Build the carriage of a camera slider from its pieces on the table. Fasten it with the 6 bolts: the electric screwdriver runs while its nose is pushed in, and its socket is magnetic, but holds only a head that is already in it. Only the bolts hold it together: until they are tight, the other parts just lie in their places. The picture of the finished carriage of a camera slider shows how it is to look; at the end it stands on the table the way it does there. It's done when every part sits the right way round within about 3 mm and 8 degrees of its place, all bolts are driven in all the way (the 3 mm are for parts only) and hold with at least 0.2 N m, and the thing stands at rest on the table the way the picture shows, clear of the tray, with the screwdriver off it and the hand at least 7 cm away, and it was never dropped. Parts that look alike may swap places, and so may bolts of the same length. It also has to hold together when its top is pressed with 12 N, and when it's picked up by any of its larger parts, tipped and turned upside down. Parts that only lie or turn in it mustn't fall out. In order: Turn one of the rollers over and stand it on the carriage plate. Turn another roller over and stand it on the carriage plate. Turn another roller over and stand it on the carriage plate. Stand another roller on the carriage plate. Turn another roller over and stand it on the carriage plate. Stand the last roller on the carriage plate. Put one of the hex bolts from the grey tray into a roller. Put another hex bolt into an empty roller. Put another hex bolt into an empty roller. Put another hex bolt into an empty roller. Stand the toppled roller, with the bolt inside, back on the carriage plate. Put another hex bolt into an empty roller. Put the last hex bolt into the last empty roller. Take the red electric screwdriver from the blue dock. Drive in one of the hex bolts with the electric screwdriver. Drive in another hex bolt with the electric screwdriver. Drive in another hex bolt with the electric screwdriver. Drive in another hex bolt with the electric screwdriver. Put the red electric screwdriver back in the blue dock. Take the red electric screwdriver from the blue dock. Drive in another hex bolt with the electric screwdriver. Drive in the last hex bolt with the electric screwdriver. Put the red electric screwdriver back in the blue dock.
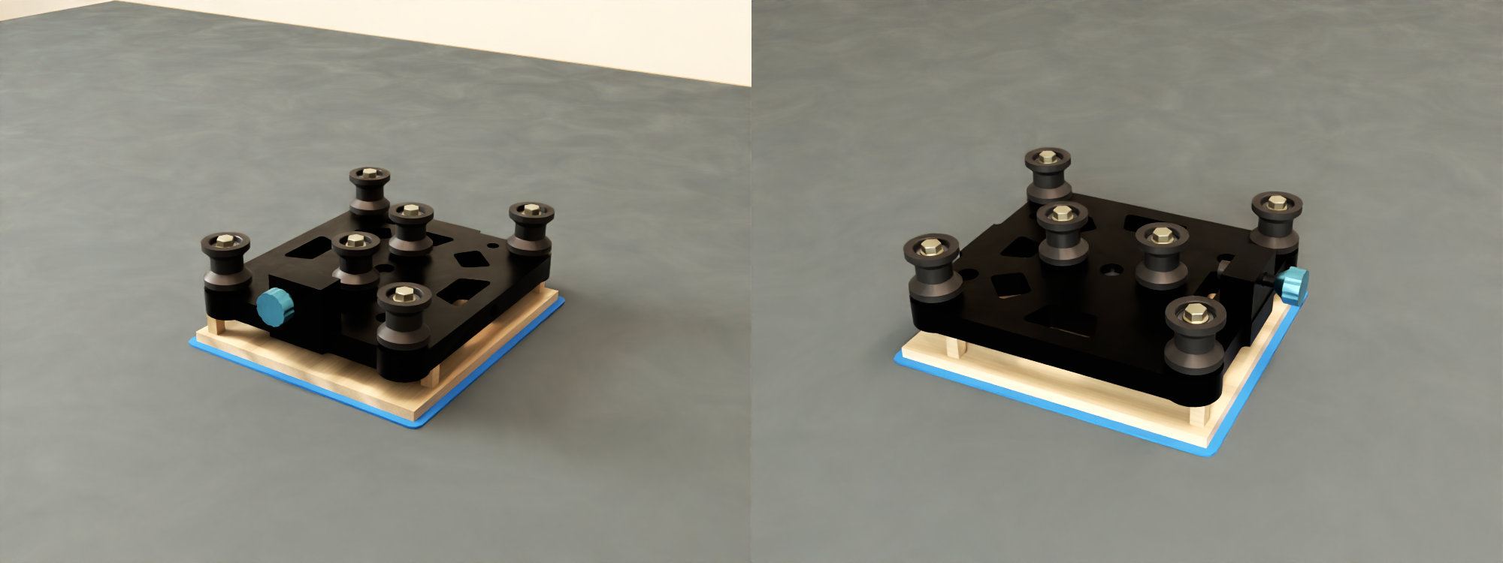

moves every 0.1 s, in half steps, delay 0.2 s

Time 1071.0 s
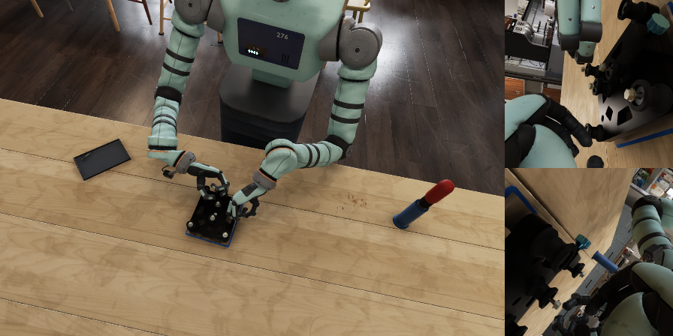C557 R493674339539528412590510543005t515527590i515552592m505536562e445677435 L510681326503586450592517535005t514473590i515447591m505464562e585680392

hold
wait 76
R495496504503502501500
R485496506505506502500i500501500
R472498512510512502500
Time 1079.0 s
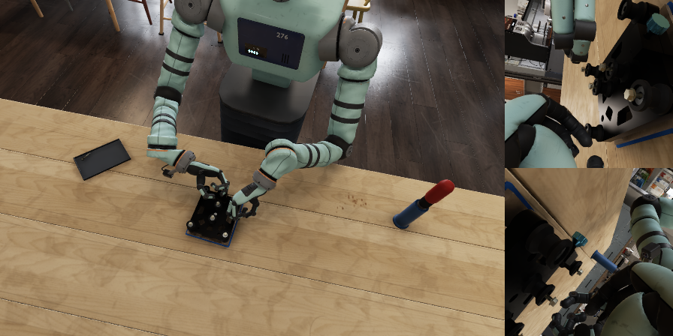C557 R493674339539529412590510543005t515527590i515552592m505536562e445676435 L510681326503586450592517535005t514473590i515447591m505464562e585680392

R460498517515516504500
R449496522520520507500e470494522
R441498525522524506500
R437498525524526505500
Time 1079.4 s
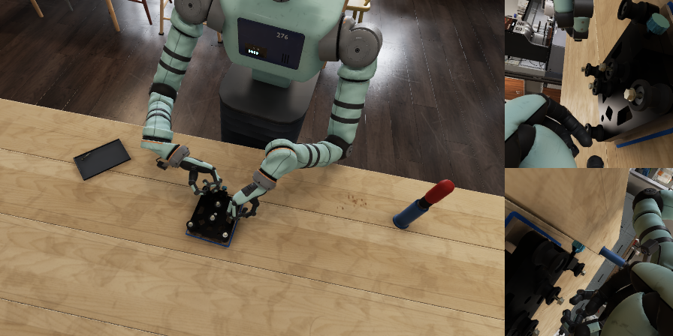C557 R486674342529538412593509535005t515526590i515553592m505536562e441676438 L510681326503586450592517535005t514473590i515447591m505464562e585680392

R435498526526526504500
R435500526526526504500
R435500526525526502500
R435498526524526501500e466480517
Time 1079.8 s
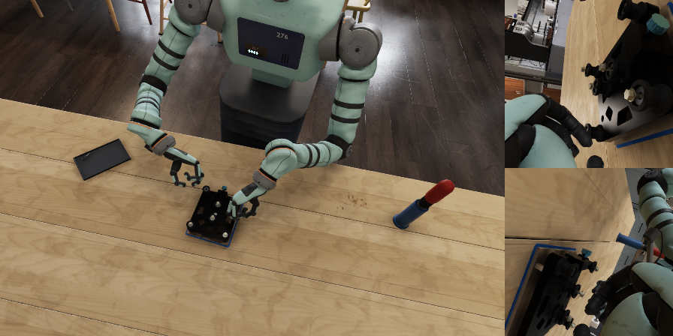C557 R473675346513552416598508520005t515526590i515553592m505536562e432673443 L510681326503586450592517535005t514473590i515447591m505464562e585680392

R434498524526526500500
R436500523525526498500
R434500524525526498500
R433500526527526497500e468472516
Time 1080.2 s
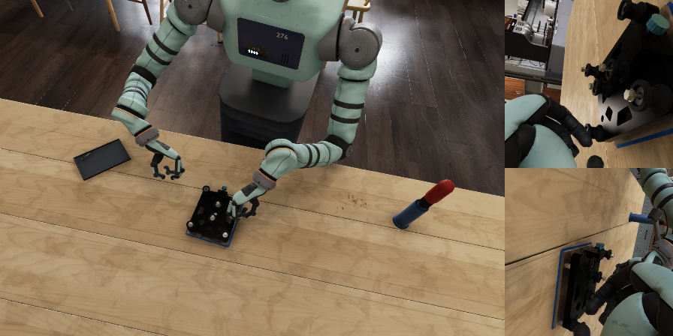C557 R456676352495570428600506499005t515526590i515553592m505536562e423668448 L509681326503586450592517535005t514473590i515447591m505464562e585680392

R433498526526526495500
R432498525524526494500
R432498525524526494500
R432498525525526492500
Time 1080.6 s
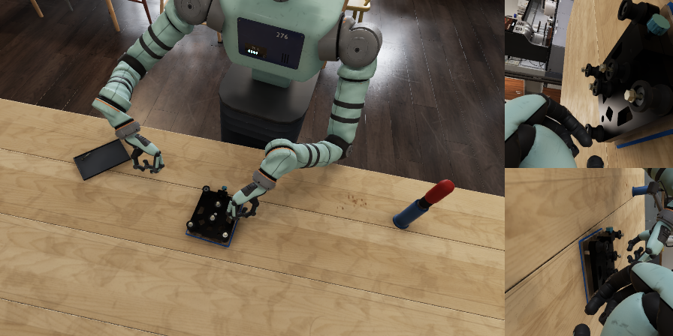C557 R440677358485582445598505480005t515526590i515553592m505536562e416662452 L509681326503586450592517535005t514473590i515447591m505464562e585680392

R431500523524526490500
R431502523524524490500e481474506
R433500522524524490500
R433500522521526489500
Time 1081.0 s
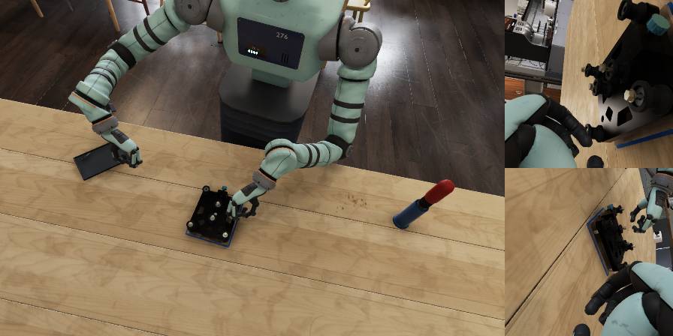C557 R424678364482592465592503462005t515526590i515553592m505536562e409654456 L509681326503586450592517535005t514473590i515447591m505464562e585680392

R431500523520526487500
R432500525520524487500
R432500525520524485500
R432502525519526483500
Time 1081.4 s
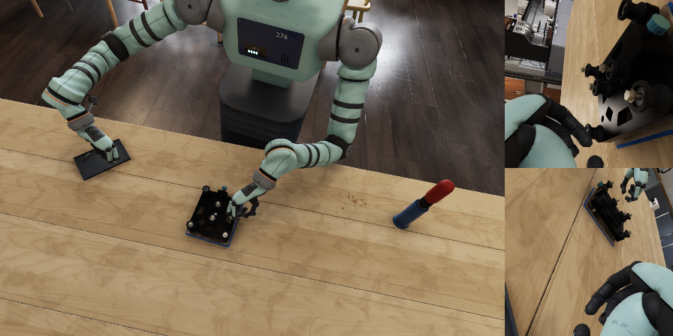C557 R409679369487598483584502445005t515526590i515553592m505536562e405648458 L509681326503586450592517535005t514473590i515447591m505464562e585680392

R430502525519526483500
R432500525517524484500
R438500522515522485500
R447500518514518487500
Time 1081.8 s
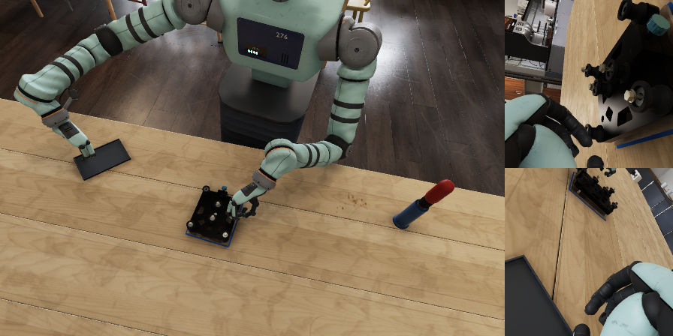C557 R393680375499600499572500431005t515526590i515553592m505536562e402642457 L509681326503586450592517535005t514473590i515447591m505464562e585680392

R461498515511514489500
R478496509
R490498507502504499500
hold
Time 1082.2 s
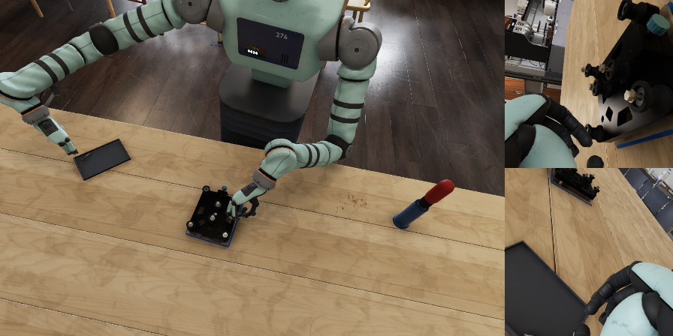C557 R383681379510599508563500422005t515526590i515553592m505536562e401639453 L509681326503586450592517535005t514473590i515447591m505464562e585680392

hold
hold
hold
hold
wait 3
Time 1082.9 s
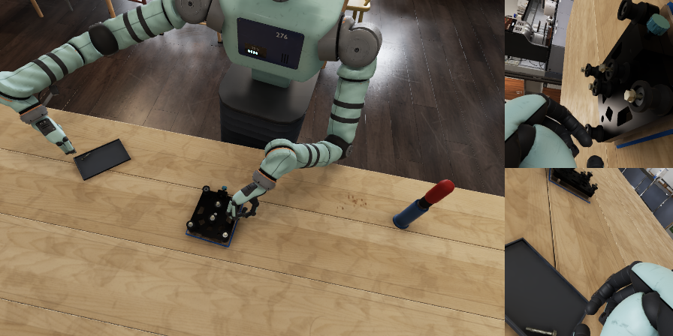C557 R382681379510599508562500422005t515526590i515553592m505536562e401638453 L509681326503586450592517535005t514473590i515447591m505464562e585680392

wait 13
R502502499
R503512497
R506528493
R508542492
R507542495
R506536498
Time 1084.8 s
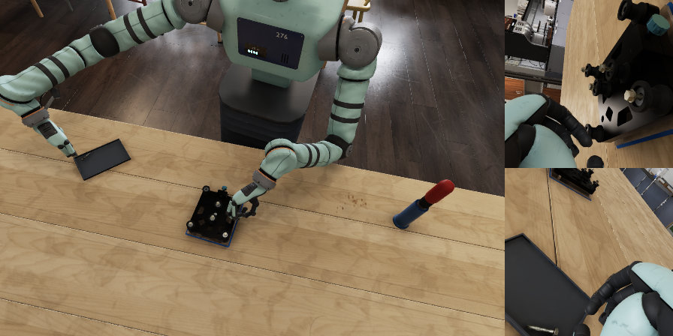C557 R382685378510599508562500422005t515526590i515553592m505536562e402640451 L509681326503586450592517535005t514473590i515447591m505464562e585680392

R504530498
R504524500
R504514500
R503506501500498500500
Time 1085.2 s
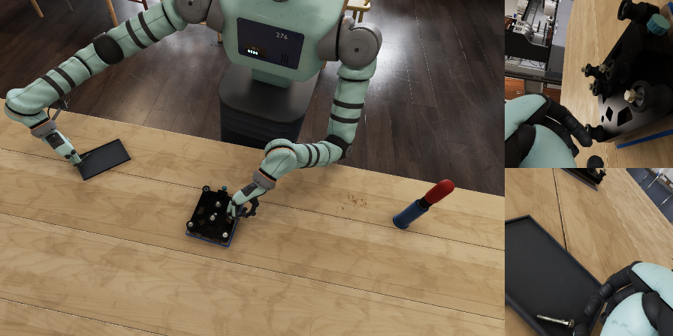C557 R383694377510599508562500422005t515526590i515553592m505536562e405644449 L509681326503586450592517535005t514473590i515447591m505464562e585680392

R504500500500494500500
R510496498501490502500
R514496496501482502500
R514496498500476500500
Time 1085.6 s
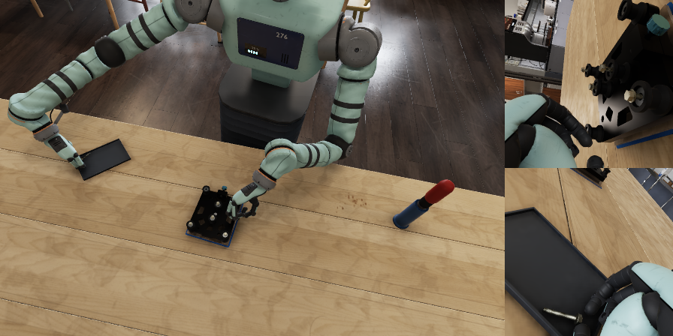C557 R383697377510599508563500423005t515526590i515553592m505536562e405645447 L509681326503586450592517535005t514473590i515447591m505464562e585680392

R516496497500472500500
R516494497500470500500
R515494500500472500500
R513496501500478500500
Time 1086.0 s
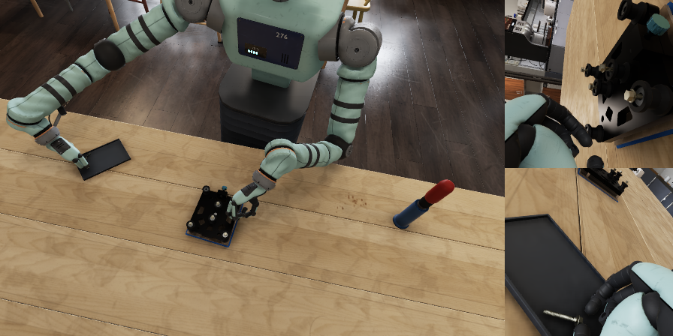C557 R386697376508599510576500435005t515526590i515553592m505536562e406644442 L509681326503586450592517535005t514473590i515447591m505464562e585680392

R509496501501488502500
R504492500500496500500
R503486503500498500500
R503478503
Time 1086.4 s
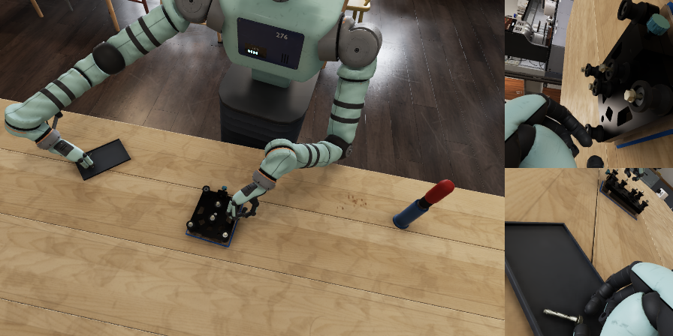C557 R388697375506599511585500448005t515526590i515553592m505536562e408643437 L509681326503586450592517535005t514473590i515447591m505464562e585680392

R501464502
R497454503
R494446507
R492444508
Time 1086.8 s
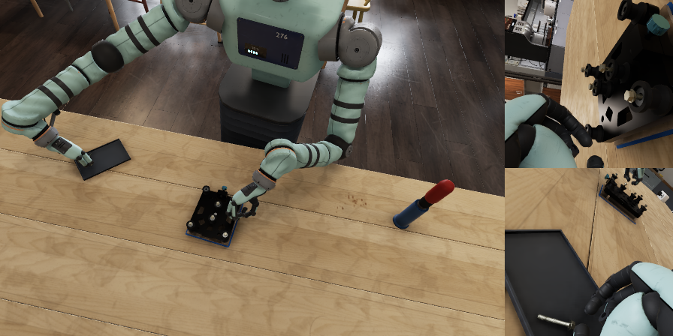C557 R388692375506599511586500449005t515526590i515553592m505536562e406642438 L509681326503586450592517535005t514473590i515447591m505464562e585680392

R494456507
R498472505
R501484502
hold
